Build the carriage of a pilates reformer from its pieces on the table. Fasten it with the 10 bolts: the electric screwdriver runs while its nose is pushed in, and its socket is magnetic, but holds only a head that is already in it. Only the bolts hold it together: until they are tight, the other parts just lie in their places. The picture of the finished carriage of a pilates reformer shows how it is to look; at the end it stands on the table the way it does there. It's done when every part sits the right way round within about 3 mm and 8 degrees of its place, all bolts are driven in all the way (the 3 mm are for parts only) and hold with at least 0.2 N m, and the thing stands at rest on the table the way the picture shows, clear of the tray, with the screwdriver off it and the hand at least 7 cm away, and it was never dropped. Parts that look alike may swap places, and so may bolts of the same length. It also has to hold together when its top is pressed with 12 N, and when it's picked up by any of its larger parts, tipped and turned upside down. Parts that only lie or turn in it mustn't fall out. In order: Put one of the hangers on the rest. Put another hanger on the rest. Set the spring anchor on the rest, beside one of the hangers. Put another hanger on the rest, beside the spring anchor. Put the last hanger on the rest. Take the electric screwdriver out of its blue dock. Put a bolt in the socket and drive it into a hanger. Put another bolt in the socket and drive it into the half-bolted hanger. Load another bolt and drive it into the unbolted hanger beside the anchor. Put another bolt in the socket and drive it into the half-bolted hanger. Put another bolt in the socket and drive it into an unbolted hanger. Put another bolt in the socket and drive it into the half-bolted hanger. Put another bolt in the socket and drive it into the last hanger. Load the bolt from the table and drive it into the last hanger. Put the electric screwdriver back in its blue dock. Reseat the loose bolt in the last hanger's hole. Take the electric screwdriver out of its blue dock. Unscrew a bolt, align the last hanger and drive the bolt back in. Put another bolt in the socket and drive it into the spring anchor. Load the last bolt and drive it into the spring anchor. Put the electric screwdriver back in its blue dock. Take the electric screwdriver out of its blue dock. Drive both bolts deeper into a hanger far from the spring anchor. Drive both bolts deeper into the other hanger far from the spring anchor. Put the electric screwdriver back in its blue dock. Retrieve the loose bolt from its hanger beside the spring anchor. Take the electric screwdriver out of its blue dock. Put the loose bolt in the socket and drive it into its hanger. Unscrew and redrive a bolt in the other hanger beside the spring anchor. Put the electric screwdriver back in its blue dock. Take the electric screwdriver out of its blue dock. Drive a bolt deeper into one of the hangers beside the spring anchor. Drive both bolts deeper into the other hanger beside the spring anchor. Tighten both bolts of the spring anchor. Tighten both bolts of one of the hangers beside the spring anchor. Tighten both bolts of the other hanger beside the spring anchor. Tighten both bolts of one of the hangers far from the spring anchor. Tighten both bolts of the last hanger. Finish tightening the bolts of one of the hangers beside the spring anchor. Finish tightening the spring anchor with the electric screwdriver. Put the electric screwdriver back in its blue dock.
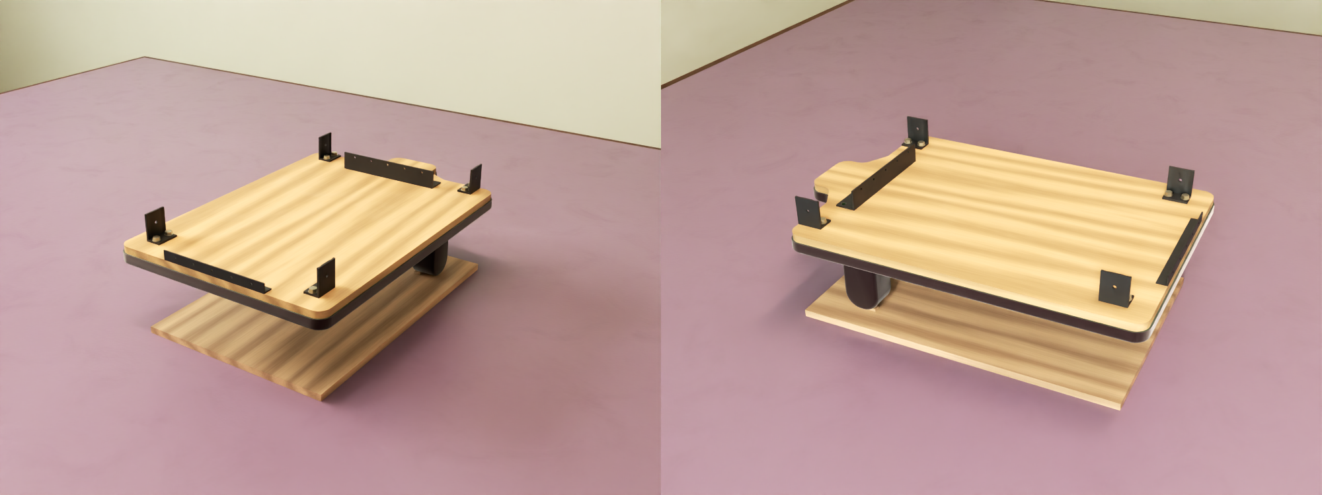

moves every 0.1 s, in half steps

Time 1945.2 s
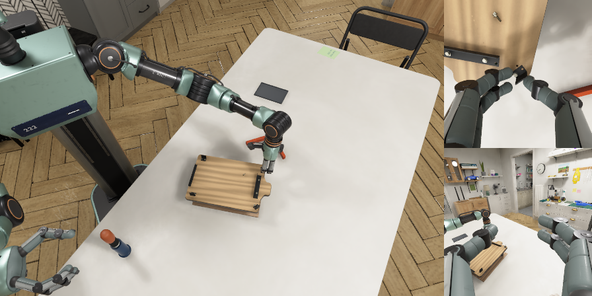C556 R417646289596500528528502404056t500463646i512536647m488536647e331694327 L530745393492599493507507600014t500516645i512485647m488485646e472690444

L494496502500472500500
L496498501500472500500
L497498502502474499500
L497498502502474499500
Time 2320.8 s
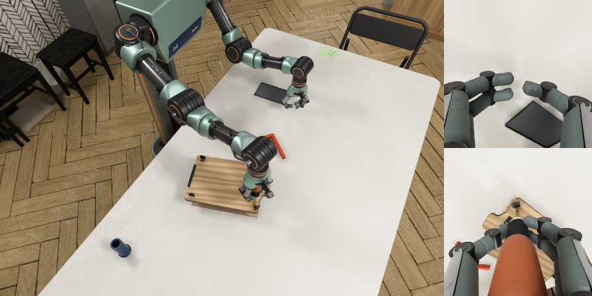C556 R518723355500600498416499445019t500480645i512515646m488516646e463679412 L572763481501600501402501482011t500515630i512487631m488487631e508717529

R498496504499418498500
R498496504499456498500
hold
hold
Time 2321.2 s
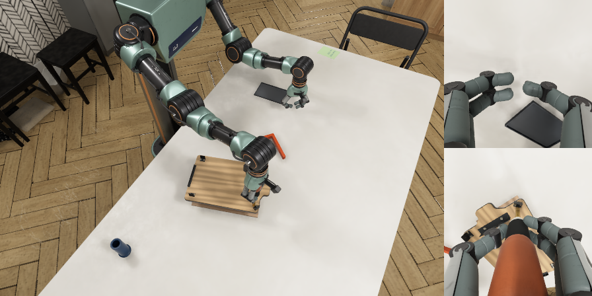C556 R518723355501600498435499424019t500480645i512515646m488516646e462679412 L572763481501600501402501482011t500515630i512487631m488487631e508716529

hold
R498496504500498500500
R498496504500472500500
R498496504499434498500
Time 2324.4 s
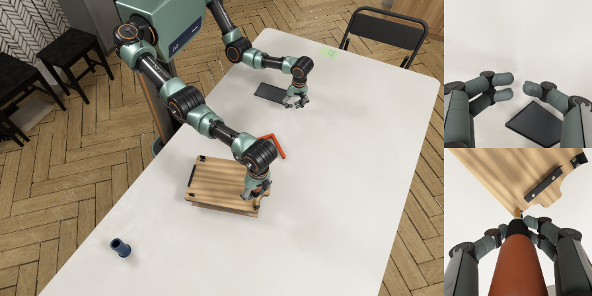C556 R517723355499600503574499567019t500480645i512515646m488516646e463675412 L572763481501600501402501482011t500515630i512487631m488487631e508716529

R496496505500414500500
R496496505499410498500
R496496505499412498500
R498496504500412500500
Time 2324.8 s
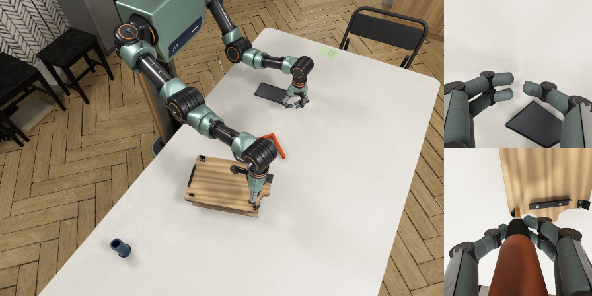C556 R517723355498600502520499598019t500480645i512515646m488516646e463676412 L572763481501600501402501482011t500515630i512487631m488487631e508717529

R498496504500412500500
R498496504500418500500
R498496504500446500500
hold
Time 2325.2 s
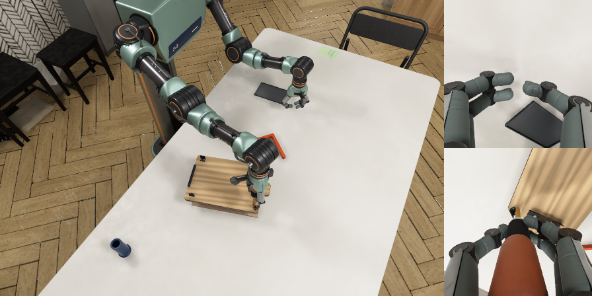C556 R517723355497600501473498596019t500480645i512515646m488516646e464675412 L572763481501600501402501482011t500515630i512487631m488487631e508717529

hold
hold
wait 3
R496494505499502498500
R496494505499510498500
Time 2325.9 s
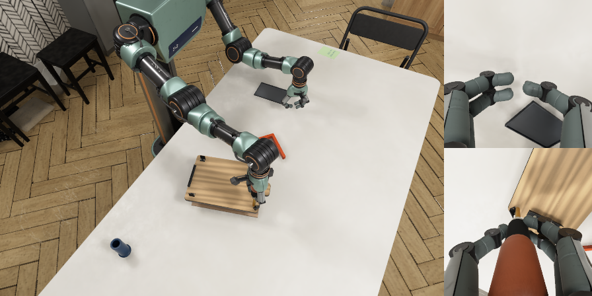C556 R517723355497600501473498596019t500480645i512515646m488516646e464675412 L572763481501600501402501482011t500515630i512487631m488487631e508717529

R496494505500512500500
R498492504500502500500
hold
R496492505497502500500
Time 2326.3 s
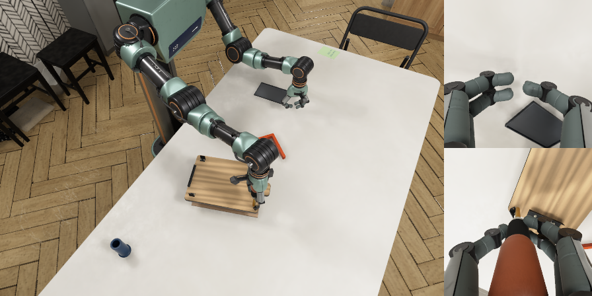C556 R517723355497600501476498597019t500480645i512515646m488516646e464675412 L572763481501600501402501482011t500515630i512487631m488487631e508717529

R496490505500508500500
R496490505500502500500
R498488504500496500500
R496492505498498501500
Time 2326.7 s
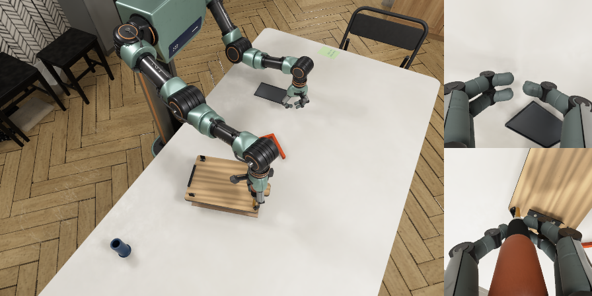C556 R517722355497600501478498597019t500480645i512515646m488516646e464674412 L572763481501600501402501482011t500515630i512487631m488487631e508717529

R496494505499504498500
R496496505500502500500
R496496505500498500500
hold
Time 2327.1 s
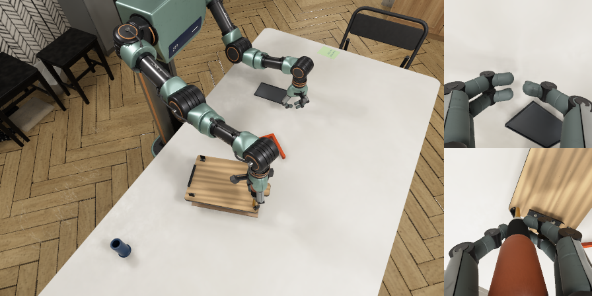C556 R517722355497600501478498598019t500480645i512515646m488516646e464674412 L572763481501600501402501482011t500515630i512487631m488487631e508717529

R496496505
hold
hold
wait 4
R496492505
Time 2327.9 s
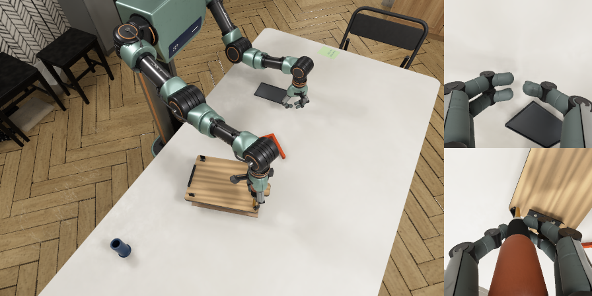C556 R517722355497600501478498597019t500480645i512515646m488516646e464674412 L572763481501600501402501482011t500515630i512487631m488487631e508717529

hold
R498490507
hold
hold
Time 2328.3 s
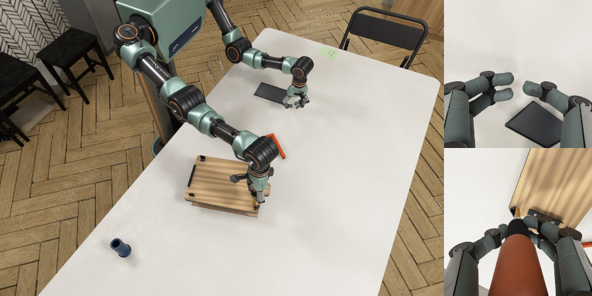C556 R517721355497600501478498597019t500480645i512515646m488516646e464674412 L572763481501600501402501482011t500515630i512487631m488487631e508717529

hold
hold
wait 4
R496494505500528500500
R496492505500570500500
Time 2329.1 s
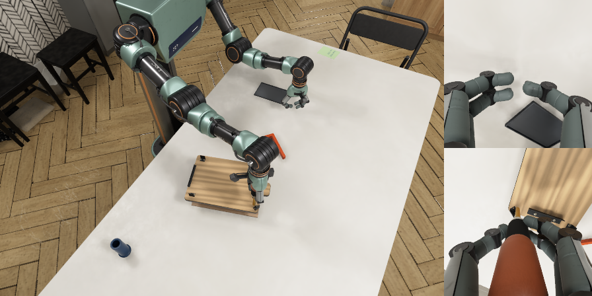C556 R517721355497600502491498600019t500480645i512515646m488516646e464674412 L572763481501600501402501482011t500515630i512487631m488487631e508717529

R496490505500600500500
R496490505500608500500
R496490505500612500500
R496490505498612501500
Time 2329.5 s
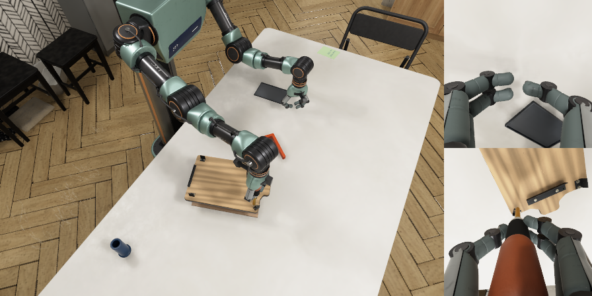C556 R517720355499600503562498578019t500480645i512515646m488516646e463673411 L572763481501600501402501482011t500515630i512487631m488487631e508717529

R496490505498610501500
R496490508500612500500
R496490508500612500500
R496492505500612500500
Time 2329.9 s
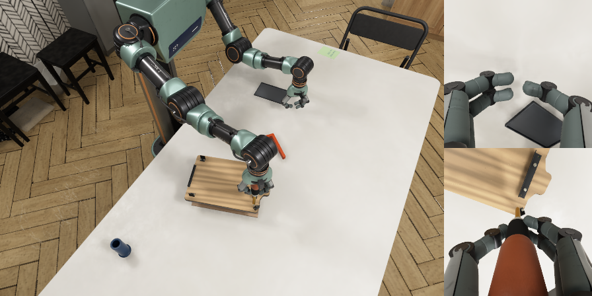C556 R517719356500600503599499512019t500480645i512515646m488516646e463675411 L572763481501600501402501482011t500515630i512487631m488487631e508717529

R498490504500610500500
R498490504499612498500
R496490505499610498500
R496492505500610500500
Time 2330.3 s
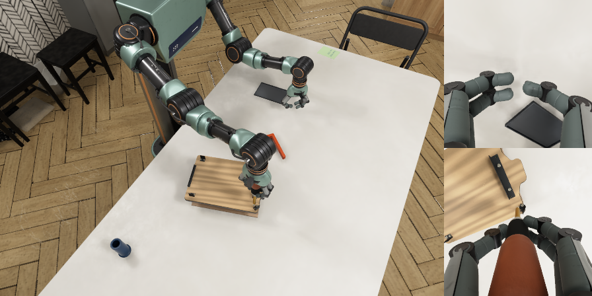C556 R517719356502600501579499439019t500480645i512515646m488516646e462677411 L572763481501600501402501482011t500515630i512487631m488487631e508717529

R496492505500612500500
R499492506500612500500
R499492506500612500500
R499490506500612500500
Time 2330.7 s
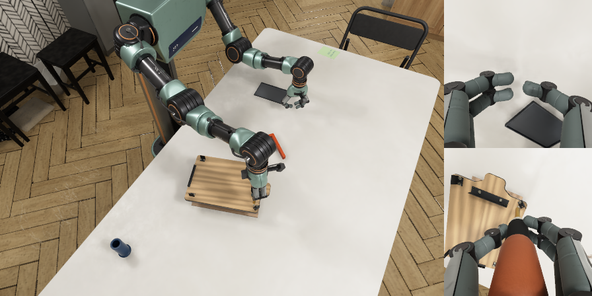C556 R518718356502600499512499401019t500480645i512515646m488516646e462678412 L572763481501600501402501482011t500515630i512487631m488487631e508717529

R499490506500612500500
R499492506500612500500
R498492504500610500500
R498492504498612501500
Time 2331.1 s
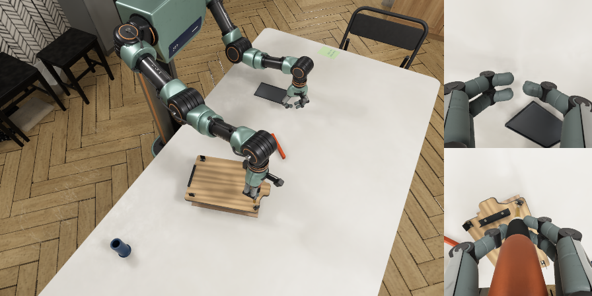C556 R518717356501600498438499421019t500480645i512515646m488516646e463677412 L572763481501600501402501482011t500515630i512487631m488487631e508717529

R498494504498612501500
R499494506500612500500
R498496504500610500500
R498494504499612498500
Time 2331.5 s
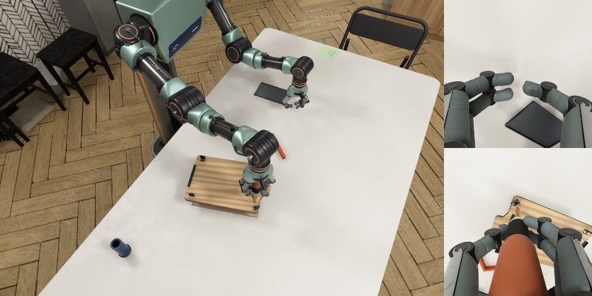C556 R518717355498600498401498488019t500480645i512515646m488516646e463676412 L572763481501600501402501482011t500515630i512487631m488487631e508717529

R496496505499612498500
R496494505500612500500
R496496505500586500500
R498494504500542500500
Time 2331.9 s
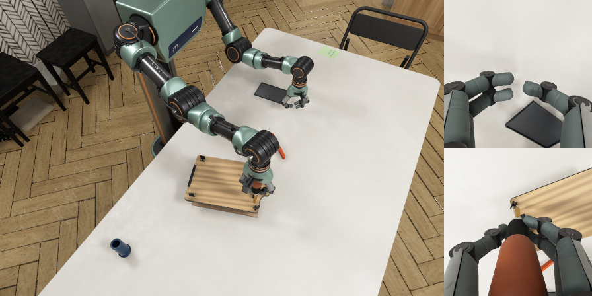C556 R518717355498600499414499552019t500480645i512515646m488516646e464675412 L572763481501600501402501482011t500515630i512487631m488487631e508717529

hold
hold
hold
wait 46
R498498504
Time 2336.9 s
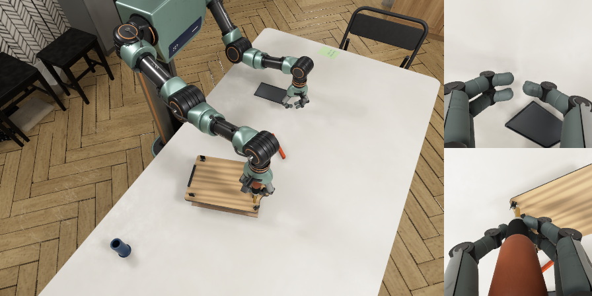C556 R518717355498600499415498553019t500480645i512515646m488516646e464674412 L572763481501600501402501482011t500515630i512487631m488487631e508717529

R497504502498500501500
R497510502
R498514504
R498512504
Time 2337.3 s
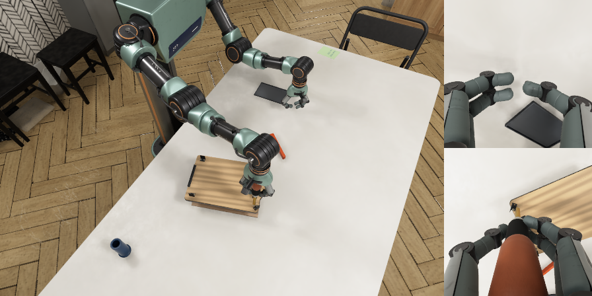C556 R518720355497600499415498553019t500480645i512515646m488516646e464675412 L572763481501600501402501482011t500515630i512487631m488487631e508717529

R498508504
R496502505
hold
hold
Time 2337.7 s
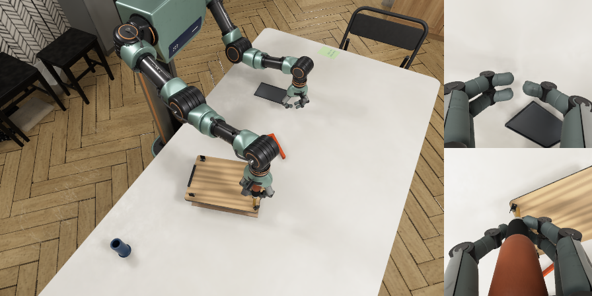C556 R518722355497600499415498553019t500480645i512515646m488516646e464676412 L572763481501600501402501482011t500515630i512487631m488487631e508717529

hold
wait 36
R498498504
R498500504502500499500
R496500505
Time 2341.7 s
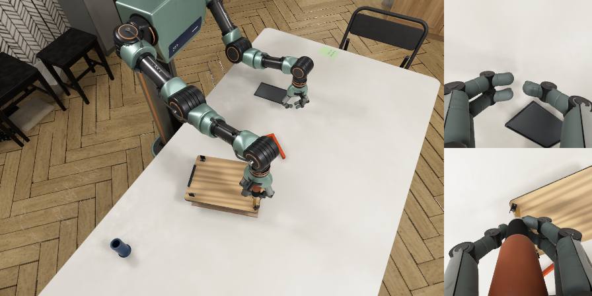C556 R518722355497600500415498553019t500480645i512515646m488516646e464675412 L572763481501600501402501482011t500515630i512487631m488487631e508717529

R496498505
R496500505
hold
hold
hold
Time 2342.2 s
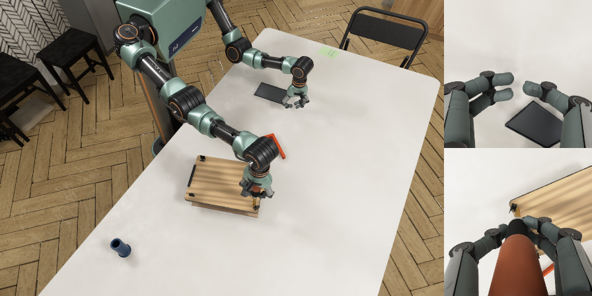C556 R518723355497600500415498553019t500480645i512515646m488516646e464675412 L572763481501600501402501482011t500515630i512487631m488487631e508717529

hold
hold
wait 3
R496498505499486498500
R498498504499454498500
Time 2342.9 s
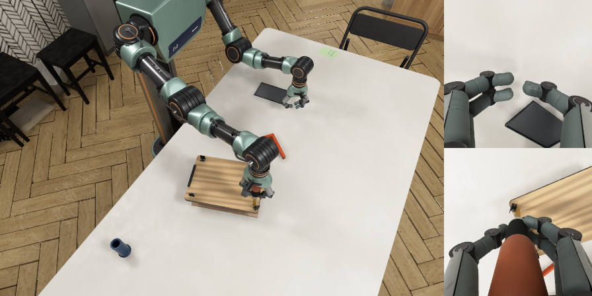C556 R518723355498600499414498550019t500480645i512515646m488516646e463676412 L572763481501600501402501482011t500515630i512487631m488487631e508716529

R497498502500428500500
R498498504500418500500
R498496504500418500500
R498494504499416498500
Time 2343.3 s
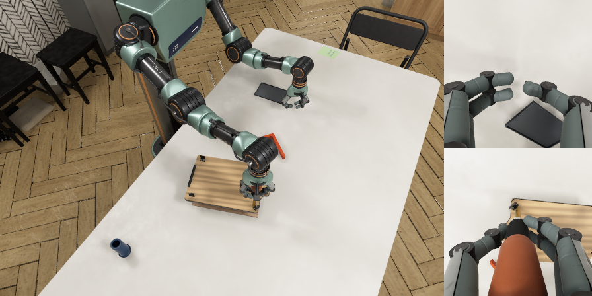C556 R518723355498600499400498499019t500480645i512515646m488516646e463677412 L572763481501600501402501482011t500515630i512487631m488487631e508717529

R496494505499416498500
R496494505499418498500
R498494504500432500500
R498494504500462500500
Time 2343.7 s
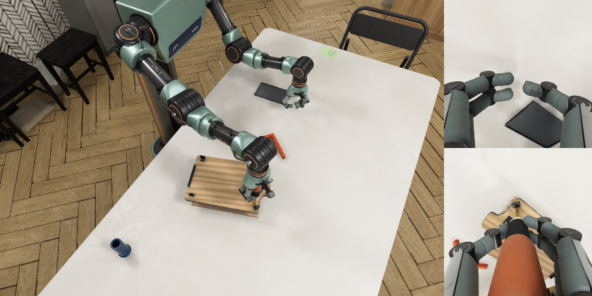C556 R518723355500600498416499445019t500480645i512515646m488516646e463678412 L572763481501600501402501482011t500515630i512487631m488487631e508717529

hold
hold
hold
hold
R496496505500472500500
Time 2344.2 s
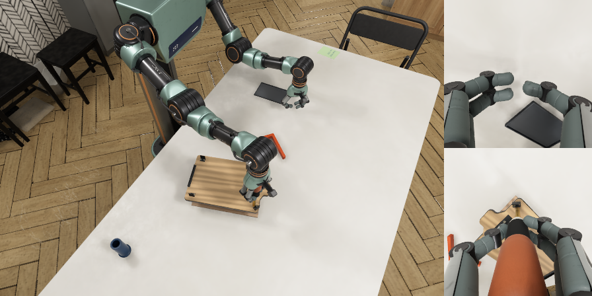C556 R518723355500600498419499441019t500480645i512515646m488516646e463678412 L572763481501600501402501482011t500515630i512487631m488487631e508717529

R498496507500432500500
R498496507500408500500
R498496507500400500500
R498496507500400500500
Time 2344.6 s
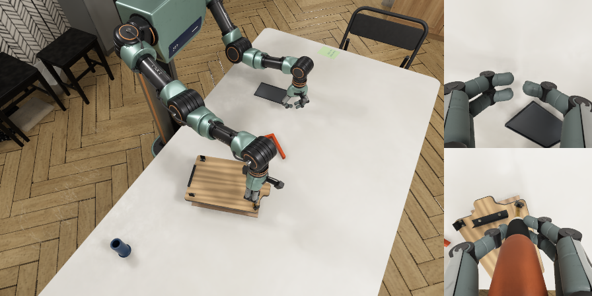C556 R518723355501600498463499407019t500480645i512515646m488516646e462679412 L572763481501600501402501482011t500515630i512487631m488487631e508717529

R498496507500400500500
R496496505500400500500
R496496505500400500500
R498496504500428500500
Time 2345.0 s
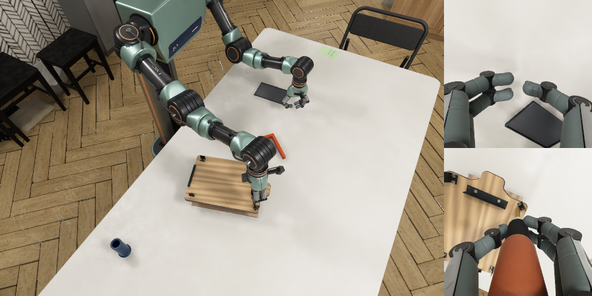C556 R518723356502600499533499405019t500480645i512515646m488516646e462680412 L572763481501600501402501482011t500515630i512487631m488487631e508717529

R498496504502466499500
R498496504502492499500
hold
R498496507500500500500
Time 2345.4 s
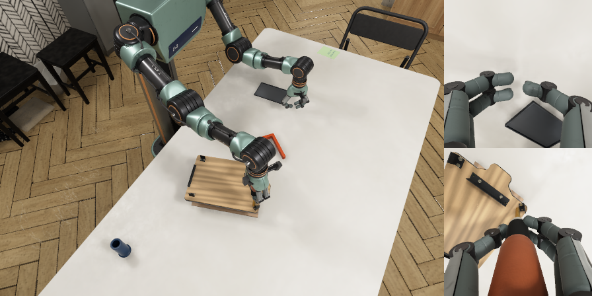C556 R518723356502600500547499412019t500480645i512515646m488516646e462679412 L572763481501600501402501482011t500515630i512487631m488487631e508717529

hold
hold
hold
R498496504500496500500
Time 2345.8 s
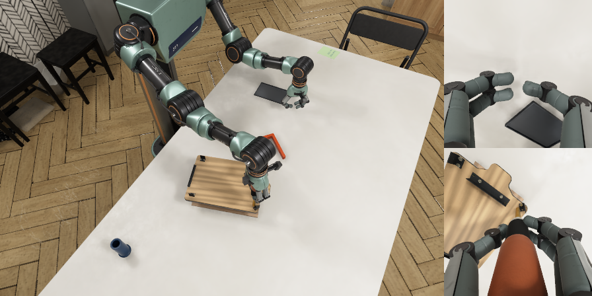C556 R518723356502600500547499412019t500480645i512515646m488516646e462680412 L572763481501600501402501482011t500515630i512487631m488487631e508717529

R498496504500464500500
R498496504500426500500
R496496505500406500500
R495496504500398500500
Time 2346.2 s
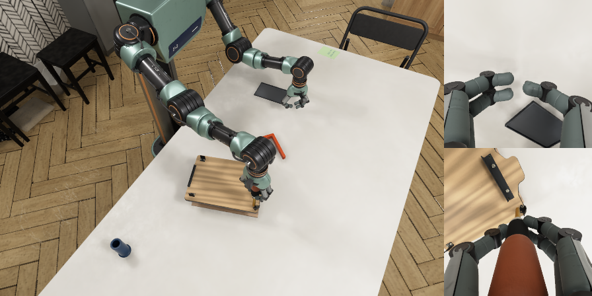C556 R518723356502600501584499446019t500480645i512515646m488516646e462679412 L572763481501600501402501482011t500515630i512487631m488487631e508717529

R495496504502400499500
R497496502502400499500
R498496504500398500500
R496496505500400500500
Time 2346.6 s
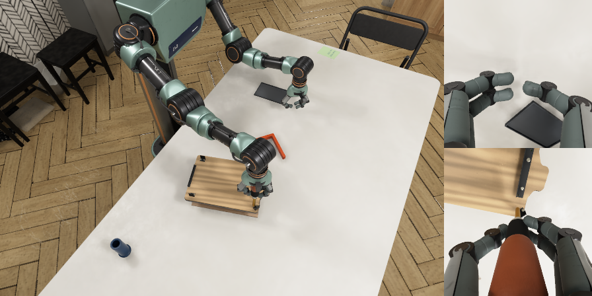C556 R517723356501600502599499514019t500480645i512515646m488516646e462678412 L572763481501600501402501482011t500515630i512487631m488487631e508717529

R498496507500434500500
R496496505500472500500
hold
hold
hold
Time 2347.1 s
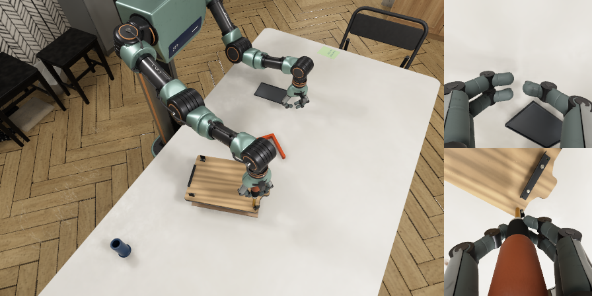C556 R517723356500600502594499534019t500480645i512515646m488516646e462677412 L572763481501600501402501482011t500515630i512487631m488487631e508717529

R498496504500492500500
R498496504500456500500
R498496504500420500500
R498496504500402500500
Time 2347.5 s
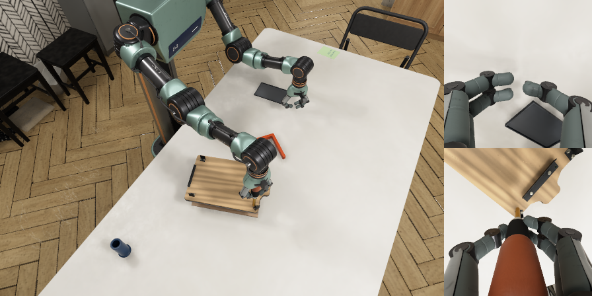C556 R517723355500600502581499559019t500480645i512515646m488516646e463676412 L572763481501600501402501482011t500515630i512487631m488487631e508717529

R498496504500400500500
R498496504500402500500
R498496504500400500500
R496496505499400498500
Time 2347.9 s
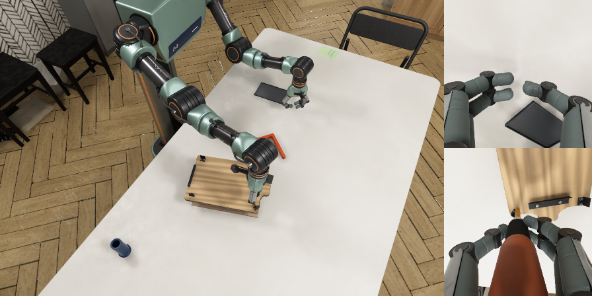C556 R517723355498600502523499597019t500480645i512515646m488516646e463675412 L572763481501600501402501482011t500515630i512487631m488487631e508717529

R496496505499406498500
R498496504500440500500
R498496504
hold
